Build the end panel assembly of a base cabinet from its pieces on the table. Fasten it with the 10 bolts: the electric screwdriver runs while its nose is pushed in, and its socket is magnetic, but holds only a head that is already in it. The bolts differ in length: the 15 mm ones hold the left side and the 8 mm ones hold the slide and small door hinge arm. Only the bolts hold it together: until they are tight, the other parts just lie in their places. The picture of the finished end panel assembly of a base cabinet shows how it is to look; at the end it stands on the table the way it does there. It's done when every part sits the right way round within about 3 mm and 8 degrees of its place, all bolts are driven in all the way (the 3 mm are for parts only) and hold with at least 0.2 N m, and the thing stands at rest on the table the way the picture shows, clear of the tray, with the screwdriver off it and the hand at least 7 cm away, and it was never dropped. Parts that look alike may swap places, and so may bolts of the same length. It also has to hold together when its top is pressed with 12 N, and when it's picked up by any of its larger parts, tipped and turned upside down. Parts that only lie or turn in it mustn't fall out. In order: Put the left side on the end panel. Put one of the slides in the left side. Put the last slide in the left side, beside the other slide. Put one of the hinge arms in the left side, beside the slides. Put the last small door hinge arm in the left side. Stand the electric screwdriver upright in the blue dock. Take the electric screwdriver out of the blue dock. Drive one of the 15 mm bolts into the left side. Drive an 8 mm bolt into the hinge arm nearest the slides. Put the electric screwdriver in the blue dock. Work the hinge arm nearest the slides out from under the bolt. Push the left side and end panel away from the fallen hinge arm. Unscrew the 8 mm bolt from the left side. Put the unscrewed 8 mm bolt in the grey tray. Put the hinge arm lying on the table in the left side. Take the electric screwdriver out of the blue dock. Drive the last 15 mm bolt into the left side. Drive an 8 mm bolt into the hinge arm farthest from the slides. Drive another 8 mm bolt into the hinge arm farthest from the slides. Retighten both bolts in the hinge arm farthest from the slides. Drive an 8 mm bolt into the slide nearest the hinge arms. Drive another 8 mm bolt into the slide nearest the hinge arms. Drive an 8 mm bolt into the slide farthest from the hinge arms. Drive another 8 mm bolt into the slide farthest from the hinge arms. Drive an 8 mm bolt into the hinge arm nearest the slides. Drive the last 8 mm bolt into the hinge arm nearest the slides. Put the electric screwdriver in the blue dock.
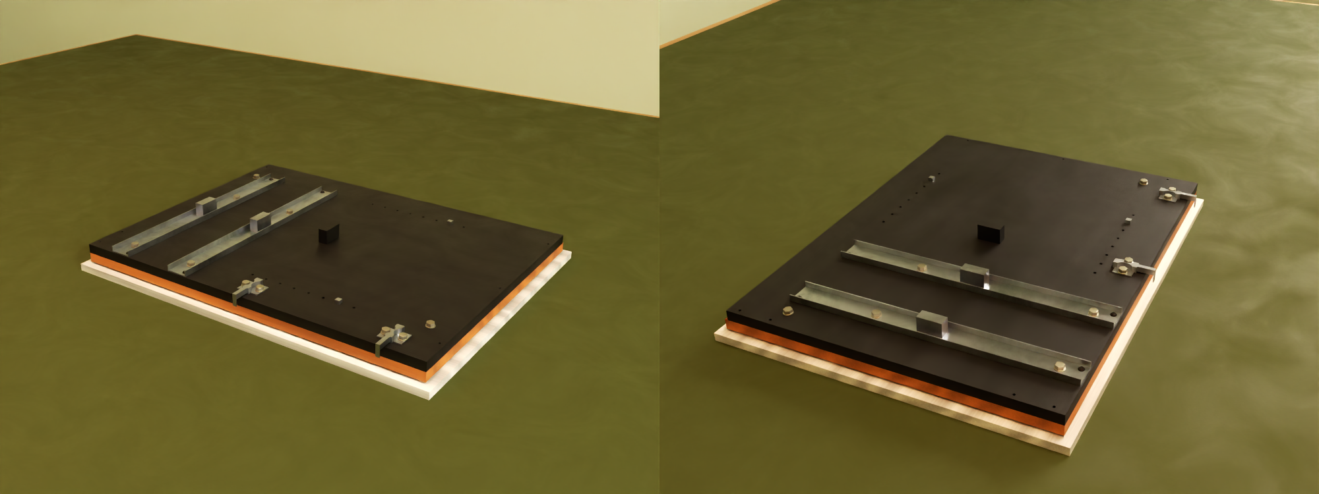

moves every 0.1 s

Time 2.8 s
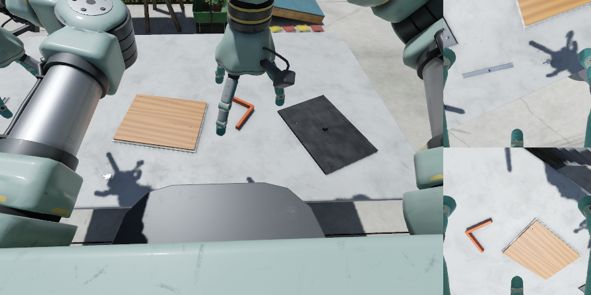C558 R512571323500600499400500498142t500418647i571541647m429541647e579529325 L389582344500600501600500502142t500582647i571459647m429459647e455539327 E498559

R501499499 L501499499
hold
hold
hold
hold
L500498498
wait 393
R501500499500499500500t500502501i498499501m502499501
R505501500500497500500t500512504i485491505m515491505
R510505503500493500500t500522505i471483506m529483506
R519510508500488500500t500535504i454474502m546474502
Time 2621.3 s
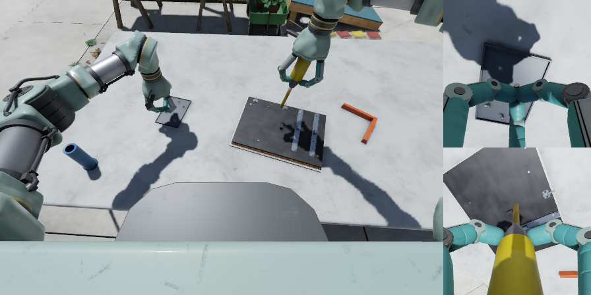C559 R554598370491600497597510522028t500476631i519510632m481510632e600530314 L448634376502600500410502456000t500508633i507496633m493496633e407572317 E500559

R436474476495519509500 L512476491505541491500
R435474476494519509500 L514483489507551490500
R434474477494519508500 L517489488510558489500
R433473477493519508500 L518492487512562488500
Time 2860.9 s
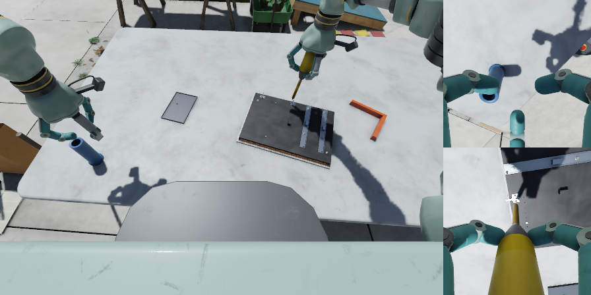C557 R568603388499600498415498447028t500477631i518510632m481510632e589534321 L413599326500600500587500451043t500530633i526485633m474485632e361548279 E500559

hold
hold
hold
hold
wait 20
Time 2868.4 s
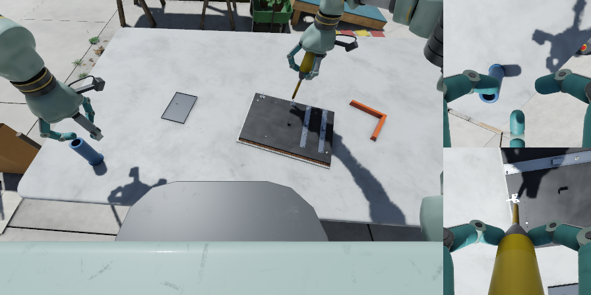C557 R568603388499600498415498447028t500477631i518510632m481510632e589534321 L413599326500600500587500451043t500530633i526485633m474485632e361548279 E500559

hold
hold
hold
hold
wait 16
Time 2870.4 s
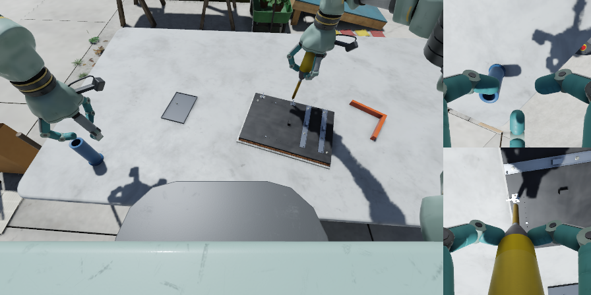C557 R568603388499600498415498447028t500477631i518510632m481510632e589534321 L413599326500600500587500451043t500530633i526485633m474485632e361548279 E500559

hold
hold
hold
hold
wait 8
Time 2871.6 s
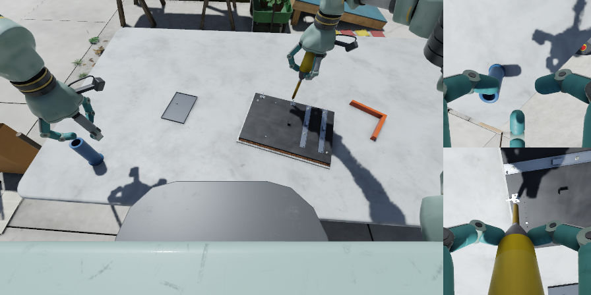C557 R568603388499600498415498447028t500477631i518510632m481510632e589534321 L413599326500600500587500451043t500530633i526485633m474485632e361548279 E500559

hold
hold
hold
hold
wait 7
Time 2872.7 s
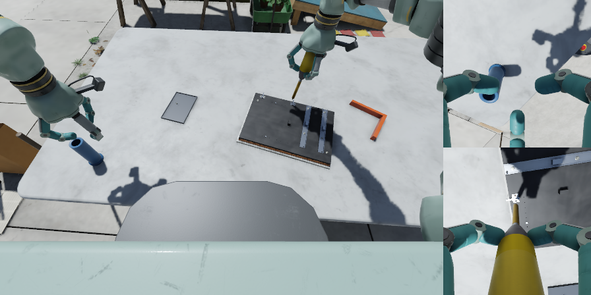C557 R568603388499600498415498447028t500477631i518510632m481510632e589534321 L413599326500600500587500451043t500530633i526485633m474485632e361548279 E500559

hold
hold
hold
hold
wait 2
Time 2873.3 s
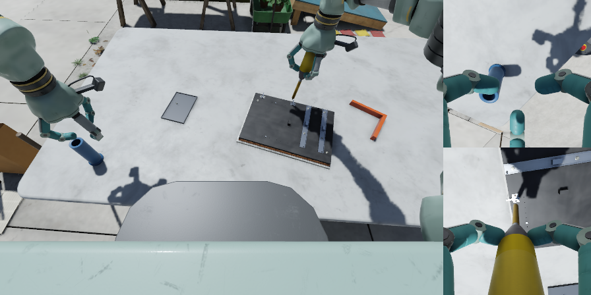C557 R568603388499600498415498447028t500477631i518510632m481510632e589534321 L413599326500600500587500451043t500530633i526485633m474485632e361548279 E500559

hold
hold
hold
hold
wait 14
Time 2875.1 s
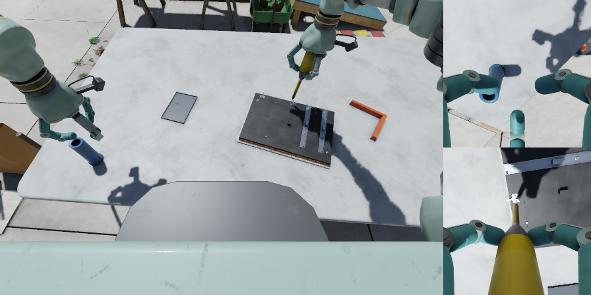C557 R568603388499600498415498447028t500477631i518510632m481510632e589534321 L413599326500600500587500451043t500530633i526485633m474485632e361548279 E500559

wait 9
R500498498
R500500498
R500502497
R500504497
R501505497
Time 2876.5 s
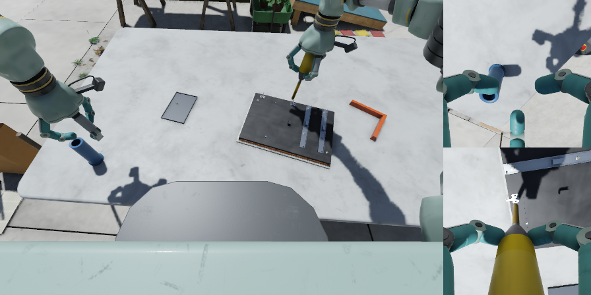C557 R567604388499600499415498447028t500477631i518510632m481510632e589534321 L413599326500600500587500451043t500530633i526485633m474485632e361548279 E500559

R501506498
R501506498500501499500
R501506498
R501505498
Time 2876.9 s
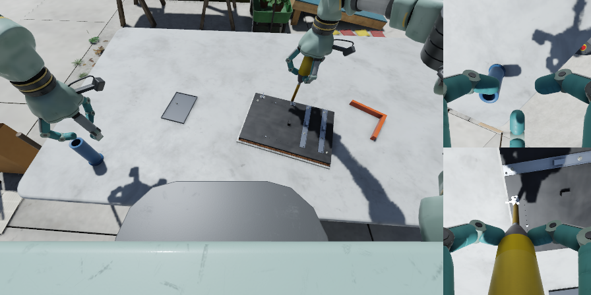C557 R568606388499600498415498448028t500477631i518510632m481510632e589535322 L413599326500600500587500451043t500530633i526485633m474485632e361548279 E500559

R500504498
R500502498
R500501498
R499500498
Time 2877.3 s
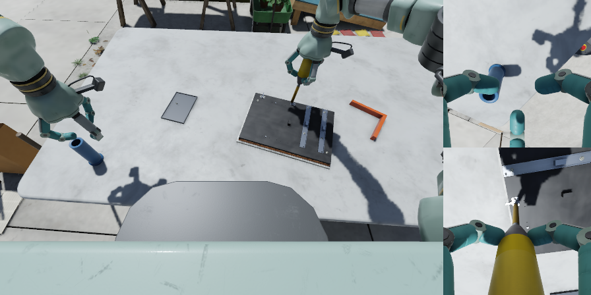C557 R568608388500600498415499448028t500477631i518510632m481510632e589536322 L413599326500600500587500451043t500530633i526485633m474485632e361548279 E500559

R498500498
hold
hold
hold
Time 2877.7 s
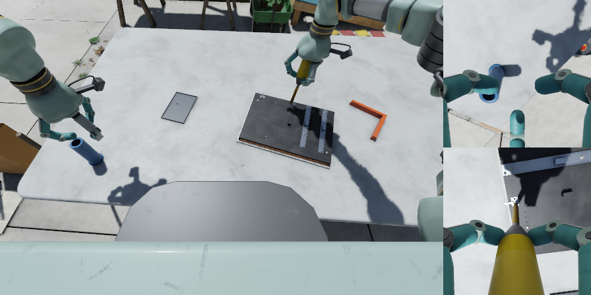C557 R567609388500600498415499448028t500477631i518510632m481510632e589537322 L413599326500600500587500451043t500530633i526485633m474485632e361548279 E500559

hold
hold
Rm526482477
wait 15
R500498497
hold
hold
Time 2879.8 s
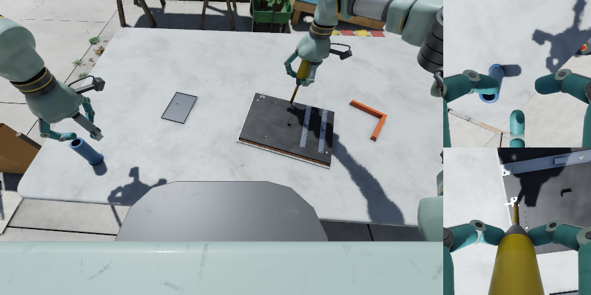C557 R567609387500600498415499448028t500477631i518510632m481510632e589537322 L413599326500600500587500451043t500530633i526485633m474485632e361548279 E500559

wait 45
R500498498
hold
hold
hold
hold
hold
hold
hold
hold
hold
hold
hold
hold
hold
hold
hold
hold
hold
hold
hold
hold
hold
R501497498
R502498498
hold
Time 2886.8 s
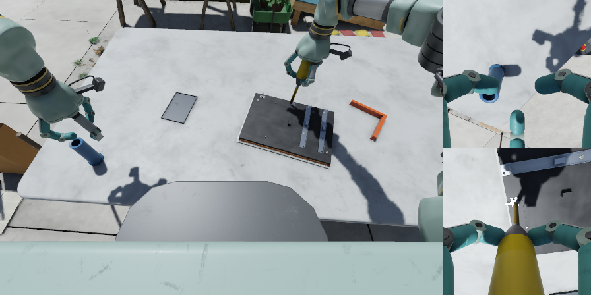C557 R567609387500600498415499448028t500477631i518510632m481510632e590537322 L413599326500600500587500451043t500530633i526485633m474485632e361548279 E500559

R502499499
R501500499
hold
R501500498t499521485
R501498498t499521485
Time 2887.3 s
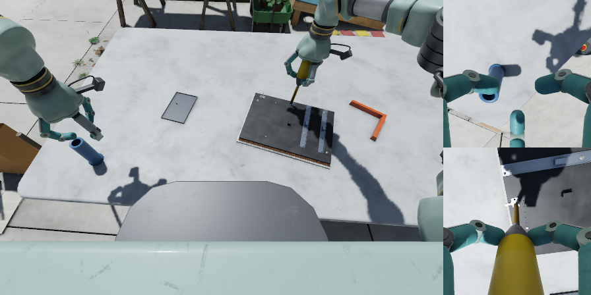C559 R569610386500600498415499447028t500477631i518510631m481510632e592537320 L415600323500600500588500452043t500530633i526485633m474485632e364549276 E500559

Rt499521486
Rt499521486
Rm525482477
Rt499521485
Rt499521485
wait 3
R500498499
R500498500
hold
hold
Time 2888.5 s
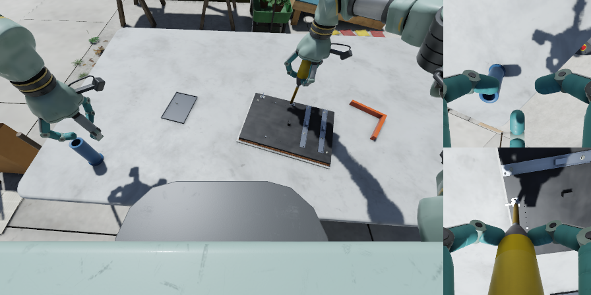C557 R567609388500600498415499448028t500477631i518510631m481510632e589537322 L413599326500600500587500451043t500530633i526485633m474485632e361548279 E500559

R499499498t499521485
Rt499521485
R500499497t499521486
R501498497t499520486
